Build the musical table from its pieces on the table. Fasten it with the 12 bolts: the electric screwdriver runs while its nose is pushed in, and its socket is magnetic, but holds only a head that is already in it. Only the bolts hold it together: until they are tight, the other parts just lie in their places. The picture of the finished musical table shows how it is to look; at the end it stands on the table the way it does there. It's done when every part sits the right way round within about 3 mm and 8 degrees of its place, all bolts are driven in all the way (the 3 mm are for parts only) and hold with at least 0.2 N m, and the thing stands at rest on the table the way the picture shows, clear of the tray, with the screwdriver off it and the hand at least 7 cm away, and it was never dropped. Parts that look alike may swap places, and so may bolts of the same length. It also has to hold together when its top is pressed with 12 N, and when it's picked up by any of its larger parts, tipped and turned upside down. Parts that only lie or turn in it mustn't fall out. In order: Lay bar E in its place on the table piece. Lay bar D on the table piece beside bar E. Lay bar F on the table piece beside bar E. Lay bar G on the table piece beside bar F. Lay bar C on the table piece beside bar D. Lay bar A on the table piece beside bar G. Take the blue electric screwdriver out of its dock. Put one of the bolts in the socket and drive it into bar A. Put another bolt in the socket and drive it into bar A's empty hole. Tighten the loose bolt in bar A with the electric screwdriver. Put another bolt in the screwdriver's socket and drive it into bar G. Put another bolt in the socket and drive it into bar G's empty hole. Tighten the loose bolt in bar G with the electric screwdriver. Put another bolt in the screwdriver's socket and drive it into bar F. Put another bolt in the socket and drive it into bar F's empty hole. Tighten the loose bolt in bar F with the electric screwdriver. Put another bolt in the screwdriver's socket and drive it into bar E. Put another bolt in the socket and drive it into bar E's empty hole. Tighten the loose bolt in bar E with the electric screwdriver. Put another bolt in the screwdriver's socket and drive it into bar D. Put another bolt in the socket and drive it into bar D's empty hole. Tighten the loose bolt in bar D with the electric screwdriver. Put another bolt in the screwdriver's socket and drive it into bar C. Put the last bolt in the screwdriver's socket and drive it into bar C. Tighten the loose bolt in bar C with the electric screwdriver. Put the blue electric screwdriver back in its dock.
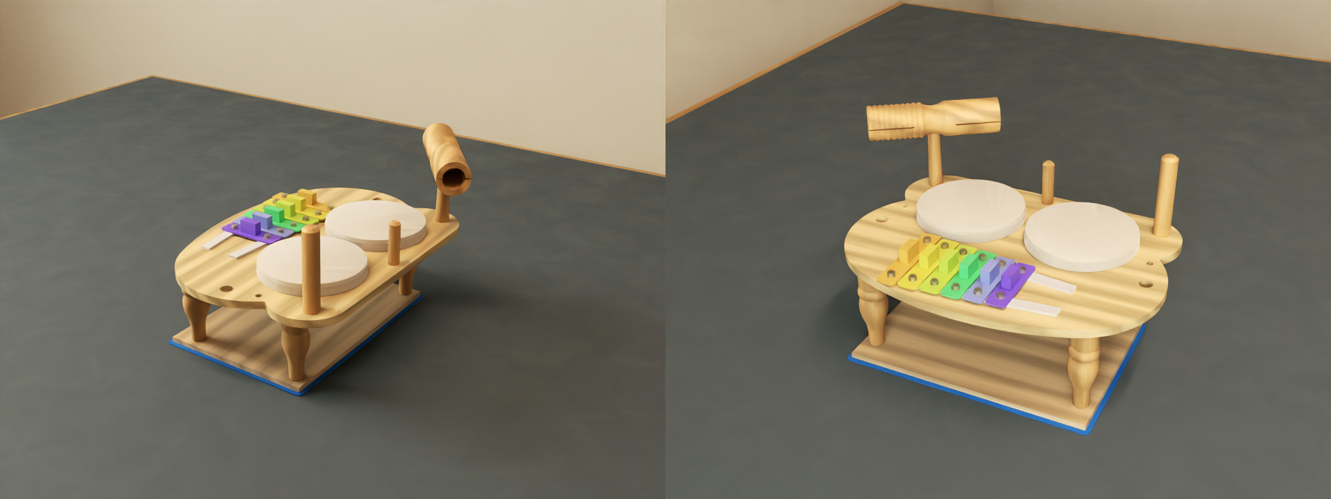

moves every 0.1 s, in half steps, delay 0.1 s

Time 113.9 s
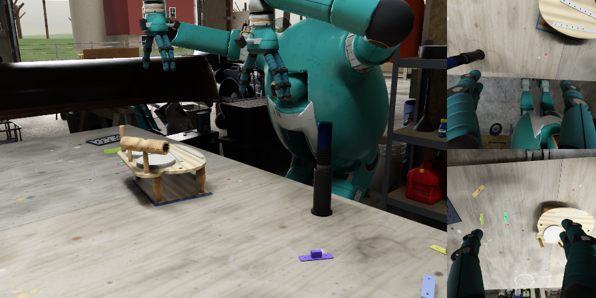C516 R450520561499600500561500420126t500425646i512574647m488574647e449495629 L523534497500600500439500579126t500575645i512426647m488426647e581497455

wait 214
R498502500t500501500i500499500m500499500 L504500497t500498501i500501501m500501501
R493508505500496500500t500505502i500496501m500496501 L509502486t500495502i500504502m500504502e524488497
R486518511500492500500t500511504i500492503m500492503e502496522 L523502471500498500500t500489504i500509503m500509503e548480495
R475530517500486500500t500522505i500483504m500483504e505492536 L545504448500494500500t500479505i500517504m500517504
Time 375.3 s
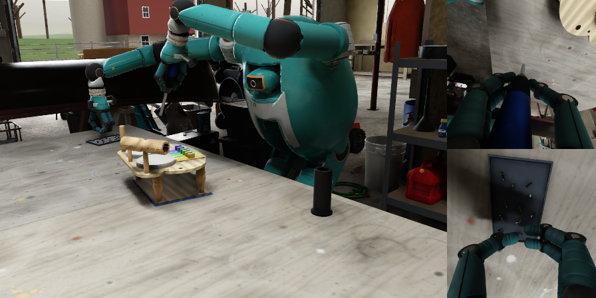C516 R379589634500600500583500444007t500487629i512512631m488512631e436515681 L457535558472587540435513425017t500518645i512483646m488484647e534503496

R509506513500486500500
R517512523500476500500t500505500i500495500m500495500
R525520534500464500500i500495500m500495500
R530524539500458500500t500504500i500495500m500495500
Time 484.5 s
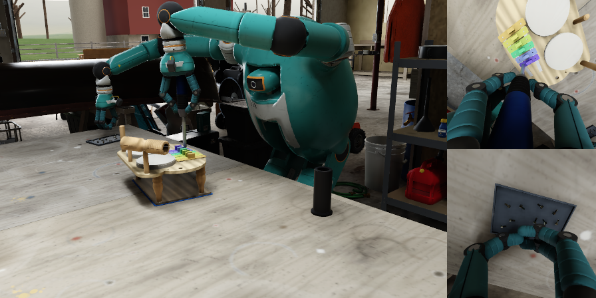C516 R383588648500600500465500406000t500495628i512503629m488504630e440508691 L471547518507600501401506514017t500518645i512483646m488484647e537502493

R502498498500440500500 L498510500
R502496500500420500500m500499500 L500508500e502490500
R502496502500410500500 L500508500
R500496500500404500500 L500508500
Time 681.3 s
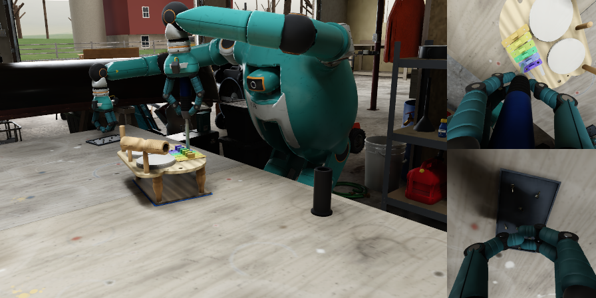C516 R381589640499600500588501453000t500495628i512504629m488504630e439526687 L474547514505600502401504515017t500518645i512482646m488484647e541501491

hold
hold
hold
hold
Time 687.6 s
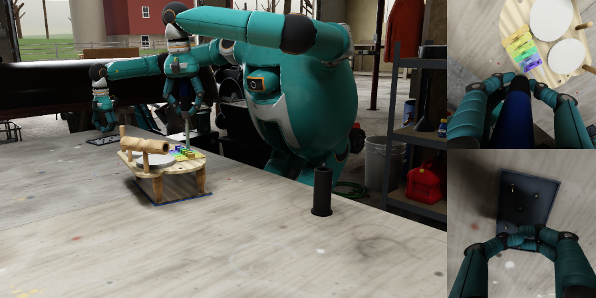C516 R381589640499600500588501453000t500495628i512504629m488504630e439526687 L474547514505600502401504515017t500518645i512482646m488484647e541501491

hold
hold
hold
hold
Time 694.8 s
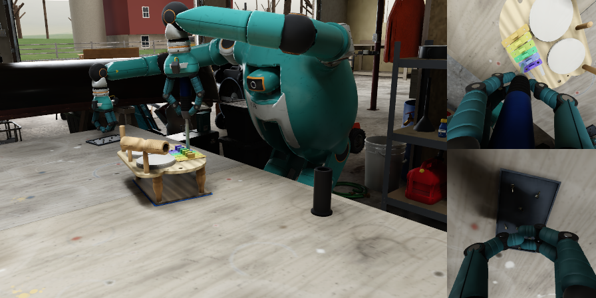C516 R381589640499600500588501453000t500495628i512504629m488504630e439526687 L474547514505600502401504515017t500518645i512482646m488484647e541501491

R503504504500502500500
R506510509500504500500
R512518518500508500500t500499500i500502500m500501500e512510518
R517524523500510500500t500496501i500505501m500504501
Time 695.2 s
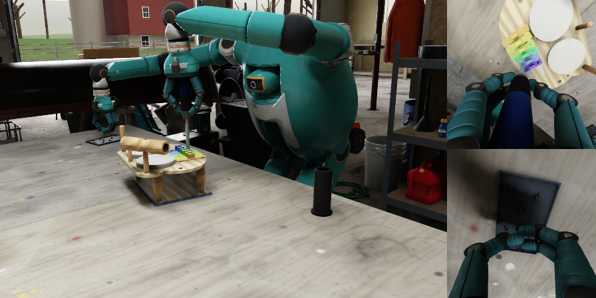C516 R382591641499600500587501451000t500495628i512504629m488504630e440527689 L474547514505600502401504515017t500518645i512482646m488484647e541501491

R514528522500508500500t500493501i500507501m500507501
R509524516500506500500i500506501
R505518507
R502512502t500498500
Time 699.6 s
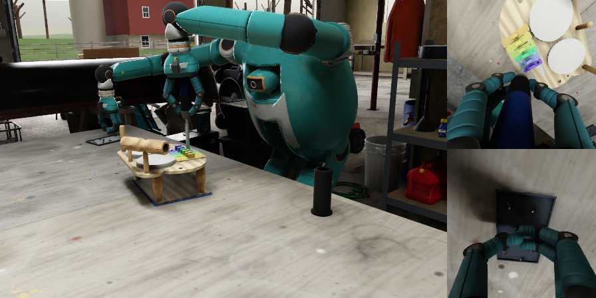C516 R385591645499600500584501446000t500494629i512504630m488504630e442526693 L474547514505600502401504515017t500518645i512482646m488484647e541501491

hold
hold
hold
hold
hold
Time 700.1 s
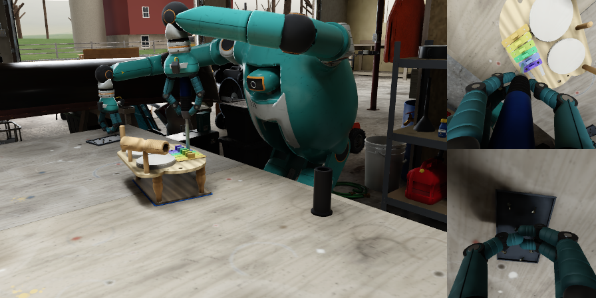C516 R385591645499600500584501446000t500494629i512504630m488504630e442526693 L474547514505600502401504515017t500518645i512482646m488484647e541501491

hold
hold
hold
hold
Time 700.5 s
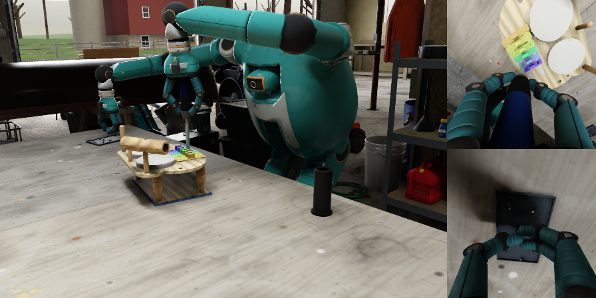C516 R385591645499600500584501446000t500494629i512504630m488504630e442526693 L474547514505600502401504515017t500518645i512482646m488484647e541501491

hold
hold
hold
hold
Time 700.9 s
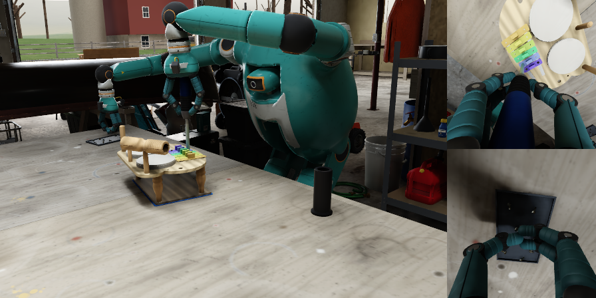C516 R385591645499600500584501446000t500494629i512504630m488504630e442526693 L474547514505600502401504515017t500518645i512482646m488484647e541501491

hold
hold
hold
hold
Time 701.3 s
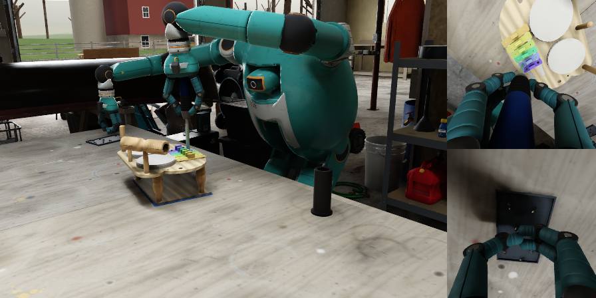C516 R385591645499600500584501446000t500494629i512504630m488504630e442526693 L474547514505600502401504515017t500518645i512482646m488484647e541501491

hold
hold
hold
hold
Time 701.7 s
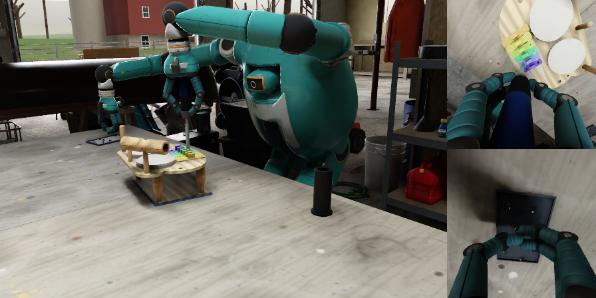C516 R385591645499600500584501446000t500494629i512504630m488504630e442526693 L474547514505600502401504515017t500518645i512482646m488484647e541501491

hold
hold
hold
hold
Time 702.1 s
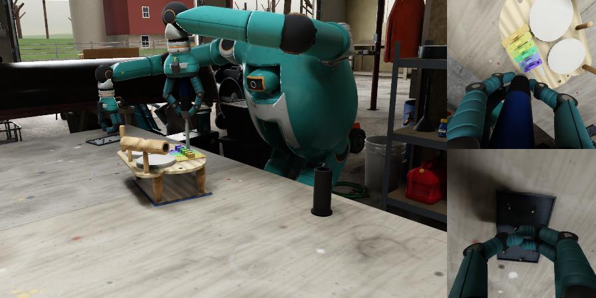C516 R385591645499600500584501446000t500494629i512504630m488504630e442526693 L474547514505600502401504515017t500518645i512482646m488484647e541501491

hold
hold
hold
Lm500516494
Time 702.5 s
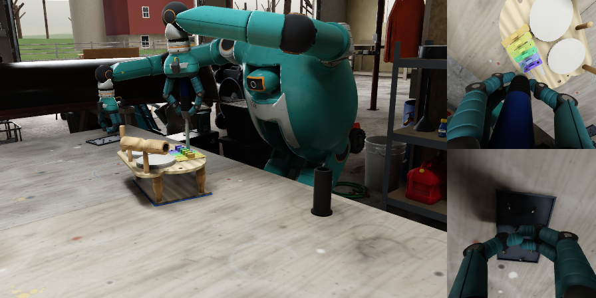C516 R385591645499600500584501446000t500494629i512504630m488504630e442526693 L474547514505600502401504515017t500518645i512482646m488484647e541501491

hold
hold
hold
Lm500517493
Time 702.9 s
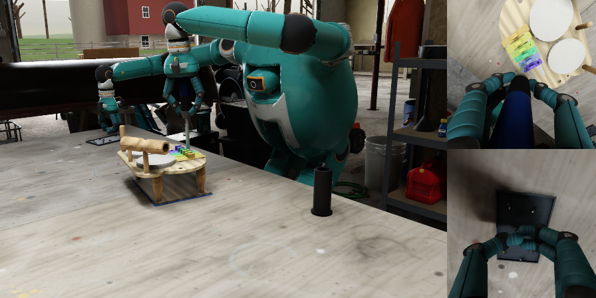C516 R385591645499600500584501446000t500494629i512504630m488504630e442526693 L474547514505600502401504515017t500518645i512482646m488484647e541501491

hold
hold
hold
hold
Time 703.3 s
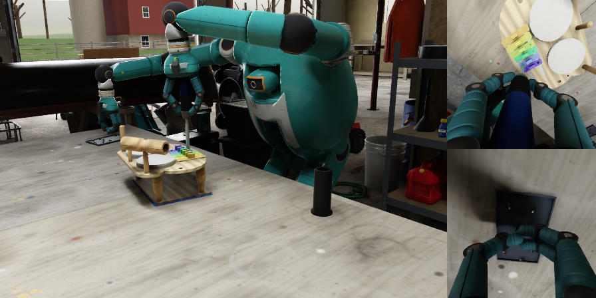C516 R385591645499600500584501446000t500494629i512504630m488504630e442526693 L474547514505600502401504515017t500518645i512482646m488484647e541501491

hold
hold
hold
hold
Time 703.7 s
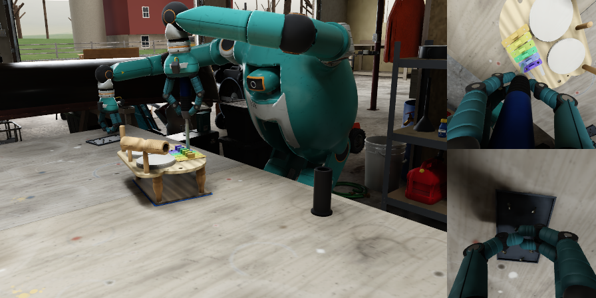C516 R385591645499600500584501446000t500494629i512504630m488504630e442526693 L474547514505600502401504515017t500518645i512482646m488484647e541501491

hold
hold
hold
hold
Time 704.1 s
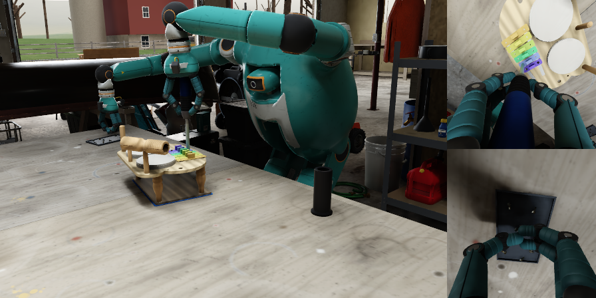C516 R385591645499600500584501446000t500494629i512504630m488504630e442526693 L474547514505600502401504515017t500518645i512482646m488484647e541501491

hold
hold
hold
hold
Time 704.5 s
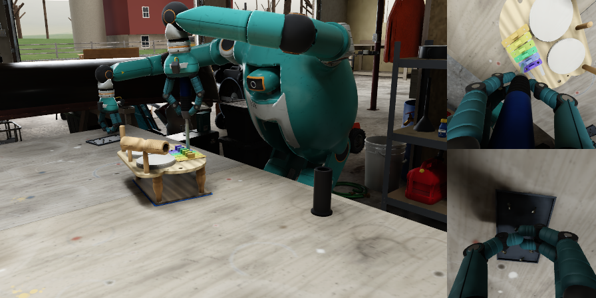C516 R385591645499600500584501446000t500494629i512504630m488504630e442526693 L474547514505600502401504515017t500518645i512482646m488484647e541501491

hold
hold
hold
hold
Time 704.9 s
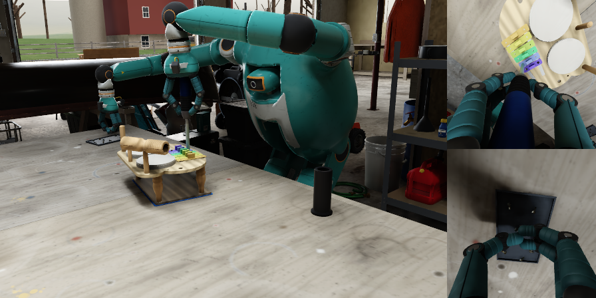C516 R385591645499600500584501446000t500494629i512504630m488504630e442526693 L474547514505600502401504515017t500518645i512482646m488484647e541501491

hold
hold
hold
hold
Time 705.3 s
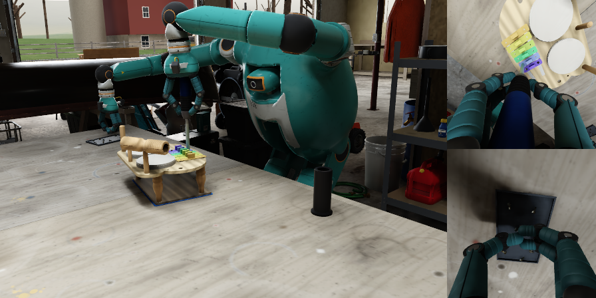C516 R385591645499600500584501446000t500494629i512504630m488504630e442526693 L474547514505600502401504515017t500518645i512482646m488484647e541501491

hold
hold
hold
hold
hold
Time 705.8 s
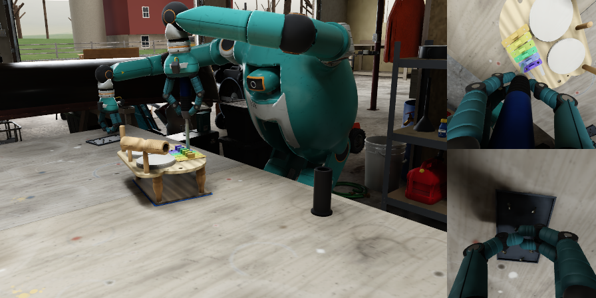C516 R385591645499600500584501446000t500494629i512504630m488504630e442526693 L474547514505600502401504515017t500518645i512482646m488484647e541501491

hold
hold
hold
hold
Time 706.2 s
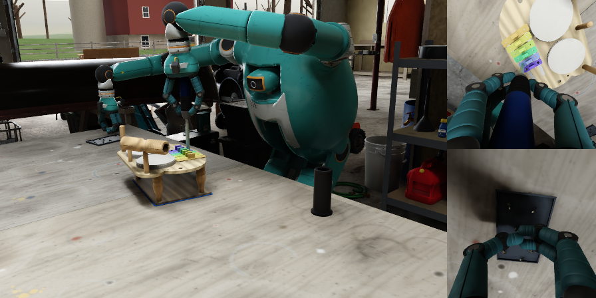C516 R385591645499600500584501446000t500494629i512504630m488504630e442526693 L474547514505600502401504515017t500518645i512482646m488484647e541501491

hold
hold
hold
hold
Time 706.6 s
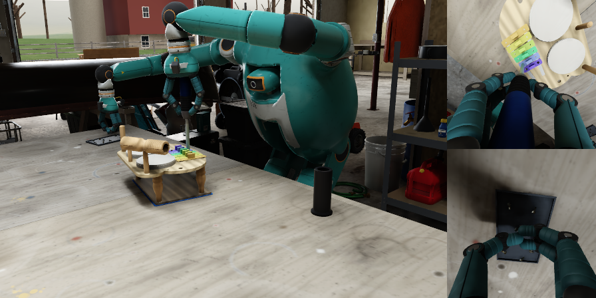C516 R385591645499600500584501446000t500494629i512504630m488504630e442526693 L474547514505600502401504515017t500518645i512482646m488484647e541501491

hold
hold
hold
R500498500
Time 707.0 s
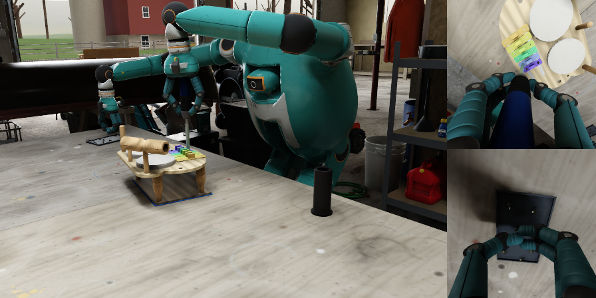C516 R385591645499600500584501446000t500494629i512504630m488504630e442526693 L474547514505600502401504515017t500518645i512482646m488484647e541501491

R504488497498496498500 L502494500
R508480490495486497500 L502488500
R518476478491464494500 L502474500i500526487
R529474464484444489500 L502464500502500502500
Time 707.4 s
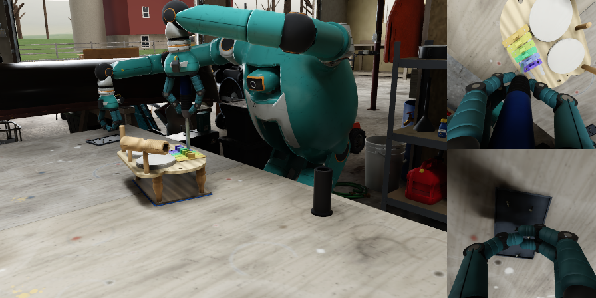C516 R387588642502600497591496458000t500494629i512504630m488504630e442525693 L474545514505600502401504515017t500517645i512482646m488484647e542500491

R540478453475430489500 L499464506507500505500
R549482448471422489500 L495470515510500508500
R551484449468420492500 L489482529508500509500
R547482450465420497500 L485492538508500509500
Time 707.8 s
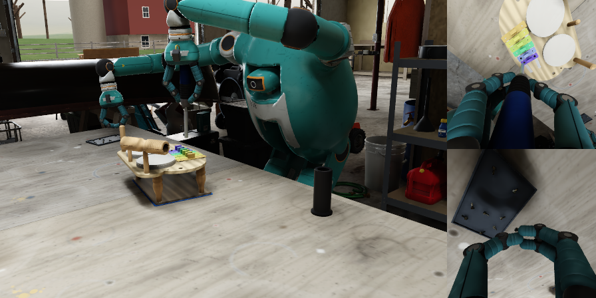C516 R397583631516597481598487515000t500494629i512504630m488504630e442526693 L473539517500600507401499515017t500517645i512482646m488484647e542498490

R546484452461422500500 L482494544510500508500
R547482450460424502500 L484494544510500508500
R545482448456426505500 L486494542510500508500
R542484447453426507500 L486494542510500508500
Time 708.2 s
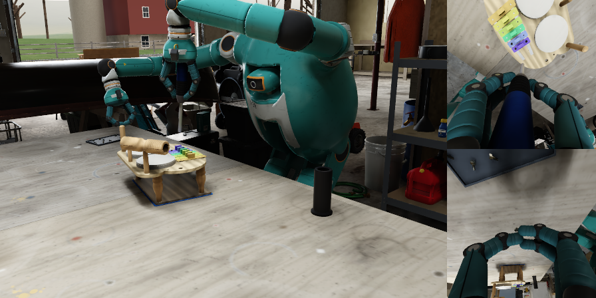C516 R409579618532588464568505573000t500494629i512504630m488504630e443530692 L469537528493599515401490514017t500517645i512482646m488484647e540499492

R542486447449428512500 L484496544510500508500
R544486446448432514500e505544485 L483496546510500508500
R547486448446436517500 L485498546510500508500
R547486448443438519500 L487498545510500508500
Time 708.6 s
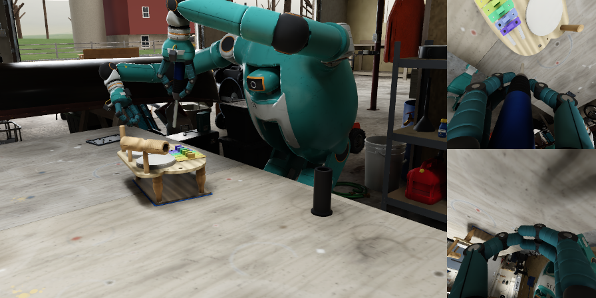C516 R418576607542577453527539588000t500494629i512504630m488504630e444539689 L466537537487597522402484513017t500517645i512482646m488484647e538501493

R545482448441440522500 L486496544508500509500
R545482448440444524500 L486496542508500509500e493500505
R544482446436446527500 L484496542510500508500
R546484446434450527500 L484496544510500508500
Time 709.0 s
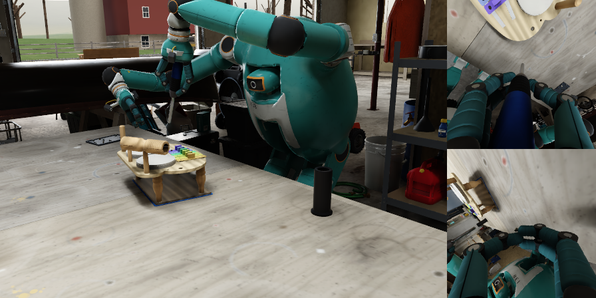C516 R429571594554559440477579557000t500494629i512504630m488504630e446548684 L462536548481594529404476512017t500517645i512482646m488484647e535502494

R548484444432454530500 L487496545510500508500
R548484444431458532500 L487492545510500510500
R550488443429462534500 L485494540508500509500
R548490446431468532500 L486498531505498507500
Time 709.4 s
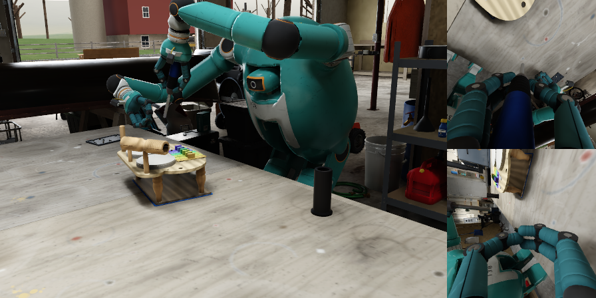C516 R439568582561543433449585508000t500494629i512503630m488504630e451560676 L459536557475591534405470510017t500517645i512482646m488484647e533504496

R541492451444476527500 L490504522
R537496458459484520500 L493510514502500502500
R532502465476492511500 L495510507
R526508475 L498508502
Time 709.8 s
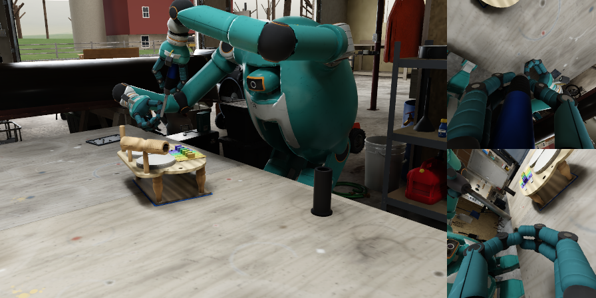C516 R447567573564530430437574474000t500494629i512503630m488504630e456568670 L457537560474590536406468509017t500517645i512482646m488484647e531506498

R515506485498500500500
R509504492 L500502500
Re505506493
R502500498
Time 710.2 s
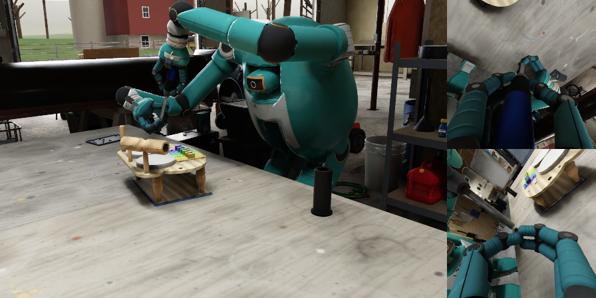C516 R449568570564530429437573474000t500494629i512503630m488504630e457569668 L457538560473590536406468509017t500517645i512482646m488484647e531506498

hold
R500500500
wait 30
Lt500474487
hold
hold
hold
hold
hold
hold
hold
hold
hold
hold
hold
hold
hold
hold
hold
hold
hold
hold
hold
hold
hold
hold
hold
hold
hold
hold
hold
hold
L500498500502498500500
L498500502505486495500
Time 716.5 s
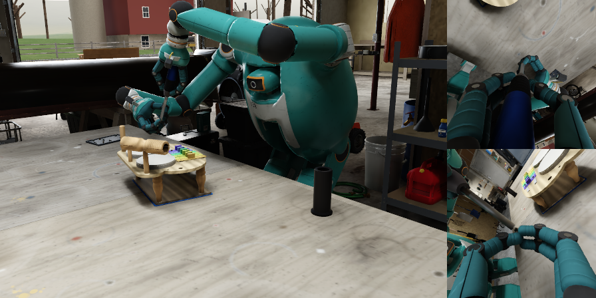C516 R449568570564530429437573474000t500494629i512503630m488504630e457570668 L457538560473589536406468509017t500517645i512482646m488484647e531506498

L498502502510472488500
L498502500511466486500
L498504500512466487500
L500504500512468487500
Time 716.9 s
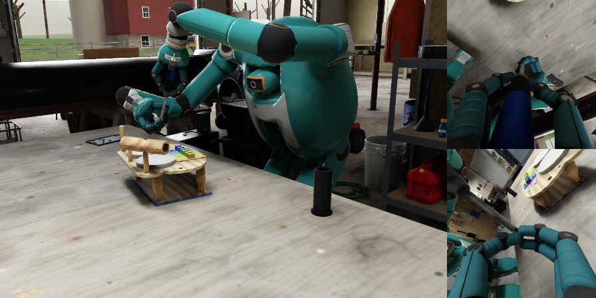C516 R449568570564530429437573474000t500494629i512503630m488504630e457570668 L457539561473589537404476488017t500517645i512482646m488484647e531507497

L500504500512468487500
L500506500512466487500
L502506498512466487500
L502506498512468487500
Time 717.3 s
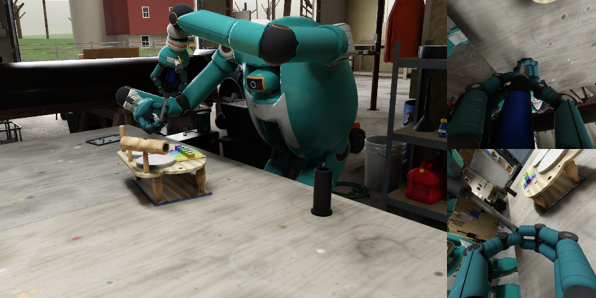C516 R449568570564530430437573474000t500494628i512504630m488504630e457570668 L457540560472588538410489459017t500517645i512482646m488484647e532507497

L502504498510472488500
L504502497507482493500
hold
L502502502
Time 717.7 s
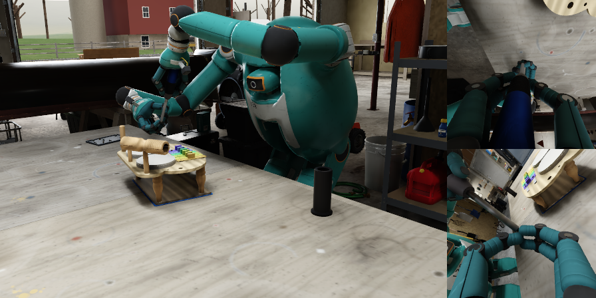C516 R449568570564530429437573474000t500494628i512505631m488504630e457570668 L457540560471588539416497446017t500517645i512482646m488484647e533508496

L501500504
L499498504
L497498505
L495498503
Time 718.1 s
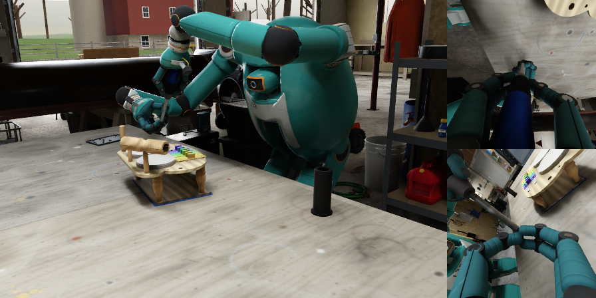C516 R449568570564530429437573474000t500495628i512505631m488504630e457570668 L457540560471588539416496446017t500517645i512482646m488484647e533507496

Rt500501500 L494498499
Ri500497498 L497500496
L499502496
L504502497
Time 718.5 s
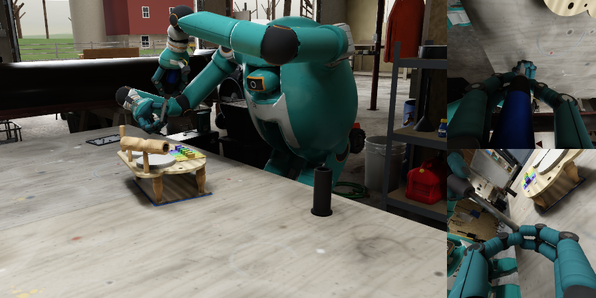C516 R449568570564530429437573474000t500495628i512505631m488504630e457570668 L457540560472588539416497446017t500517645i512482646m488484647e533508496

L504500499
L505500503
L501500506
L499498506
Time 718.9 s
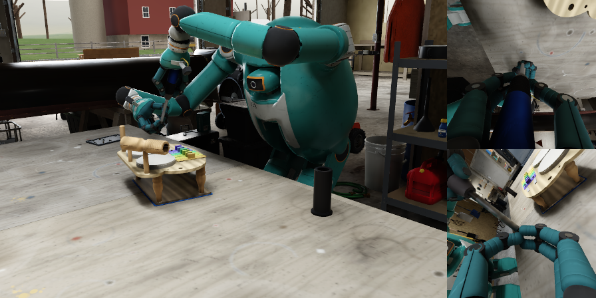C516 R450568570564530430437573474000t500495629i512505630m488504630e457570668 L457540560471587539416496446017t500517645i512482646m488484647e534508496

L497496505
L495498503
L496500501500504500500
L498500498495516507500
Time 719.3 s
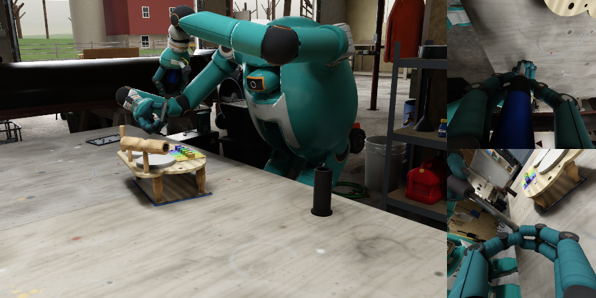C516 R449568570564530429437573474000t500495628i512505630m488504630e457570668 L457540560472588539415496447017t500517645i512482646m488484647e533507496

L500500498490528512500
L500500500488532513500
L500498502488534513500
L501498504489534514500
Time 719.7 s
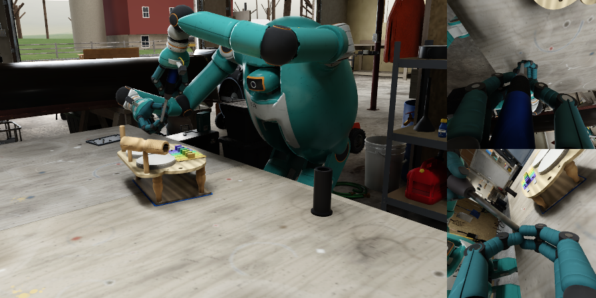C516 R449568570564530429437573474000t500495629i512505630m488504630e457570668 L457540560473589538406485469017t500517645i512482646m488484647e532507497

L501500504489534514500
L500500502488532513500
L498500502488532513500
L498498502489534514500
